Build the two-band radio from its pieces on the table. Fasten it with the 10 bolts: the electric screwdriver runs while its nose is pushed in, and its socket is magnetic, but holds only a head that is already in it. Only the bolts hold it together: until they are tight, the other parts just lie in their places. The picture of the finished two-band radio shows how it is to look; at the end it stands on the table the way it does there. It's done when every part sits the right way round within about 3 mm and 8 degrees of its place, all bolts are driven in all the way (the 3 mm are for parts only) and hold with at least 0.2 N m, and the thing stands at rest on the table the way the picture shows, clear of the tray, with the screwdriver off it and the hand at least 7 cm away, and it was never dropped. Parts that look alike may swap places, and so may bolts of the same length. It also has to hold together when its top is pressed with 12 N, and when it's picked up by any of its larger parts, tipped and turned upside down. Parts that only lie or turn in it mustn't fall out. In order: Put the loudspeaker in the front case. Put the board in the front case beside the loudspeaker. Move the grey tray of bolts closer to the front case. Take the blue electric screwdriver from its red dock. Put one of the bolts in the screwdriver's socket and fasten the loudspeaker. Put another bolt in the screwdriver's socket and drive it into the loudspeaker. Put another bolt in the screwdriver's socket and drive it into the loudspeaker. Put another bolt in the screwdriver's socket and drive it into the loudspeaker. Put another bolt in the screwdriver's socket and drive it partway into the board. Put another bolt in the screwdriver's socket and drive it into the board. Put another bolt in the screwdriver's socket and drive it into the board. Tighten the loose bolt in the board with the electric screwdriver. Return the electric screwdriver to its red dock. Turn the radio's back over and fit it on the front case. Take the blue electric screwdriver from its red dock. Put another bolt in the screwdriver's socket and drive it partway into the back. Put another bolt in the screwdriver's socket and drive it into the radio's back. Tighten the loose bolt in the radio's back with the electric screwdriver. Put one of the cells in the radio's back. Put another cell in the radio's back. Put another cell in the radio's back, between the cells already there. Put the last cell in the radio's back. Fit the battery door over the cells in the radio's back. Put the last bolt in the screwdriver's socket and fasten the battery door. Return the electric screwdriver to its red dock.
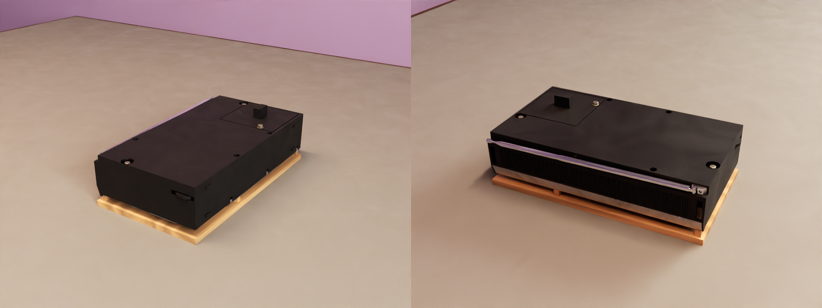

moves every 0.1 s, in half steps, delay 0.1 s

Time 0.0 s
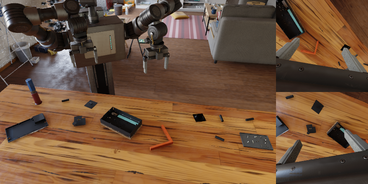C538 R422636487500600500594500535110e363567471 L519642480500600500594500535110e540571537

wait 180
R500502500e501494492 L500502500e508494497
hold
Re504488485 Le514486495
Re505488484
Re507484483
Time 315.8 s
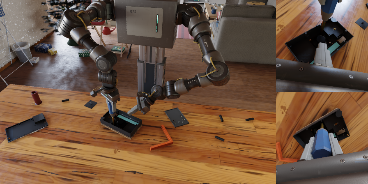C538 R458685449500600500433499574034e419577476 L480699453422561488485500599000e591629448

hold
R498508501
hold
hold
R499508498
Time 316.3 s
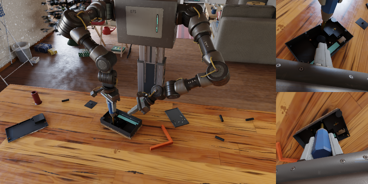C538 R458685449500600500433500574034e419577476 L480699453422561488485500599000e591629448

L492504499
R499510498 L483512497
L471520494502500499500
L463528493
L457530492
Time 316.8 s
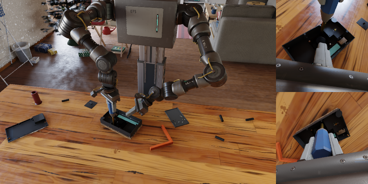C538 R458685449500600500433499574034e419577476 L476702453422562488485500599000e588630449

R497508500 L460532492
L468526494
L480520497
L492514499
R500508500 L499514498
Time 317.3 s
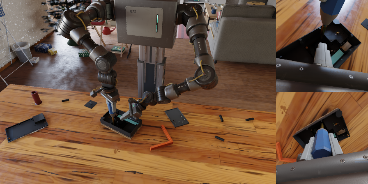C538 R458685449500600500433500574034e419577476 L469708452422562488485500599000e578635450

L500512500
L499512498
R499510498 L499512498
L499510498
hold
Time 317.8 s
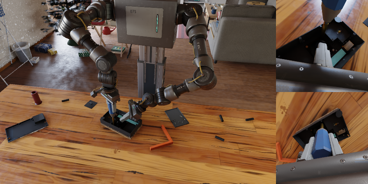C538 R458686449500600500433500575034e419577476 L468711452422561488485500599000e577637451

hold
R499510498
hold
hold
hold
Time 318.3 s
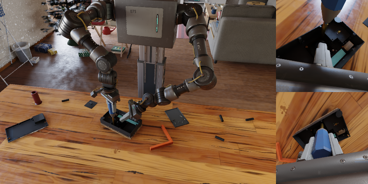C538 R458686449500600500433500574034e419578476 L468711452422561488485500599000e577637451

hold
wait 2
R499508498
R499502498
R499494498
R499484498
